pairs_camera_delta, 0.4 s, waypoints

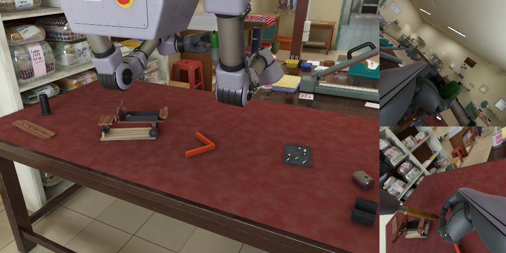R 115 -148 1285, -91 40 8, 3 -15 99, 0, tips 16 39 108, 21 51 109, 5 44 68, -11 41 61, -27 39 55. L 92 -307 1186, 54 41 -73, -83 41 -38, 27, tips 15 -24 124, 22 -66 125, 5 -66 125, -12 -66 122, -31 -62 109. Base. Camera 1391, -1 -90 -43

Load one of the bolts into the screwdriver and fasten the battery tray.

R: position x=-4 y=-1 z=-1 rotation rx=-1.3 ry=-7.0 rz=+11.1 thumb thumb_x=+1 thumb_y=+3 thumb_z=-1 index index_x=+0 index_y=-4 index_z=-3 middle middle_x=+0 middle_y=+0 middle_z=+0 ring ring_x=+0 ring_y=+0 ring_z=+0 little little_x=+0 little_y=+0 little_z=+0 | L: position x=+0 y=-1 z=+0 grip=-15 thumb thumb_x=+5 thumb_y=-34 thumb_z=-12 index index_x=-2 index_y=+21 index_z=-7 middle middle_x=+0 middle_y=+7 middle_z=-2 ring ring_x=-1 ring_y=+4 ring_z=-1 little little_x=+0 little_y=+0 little_z=+0 | base forward=+0 left=+0 turn_left=+0.0
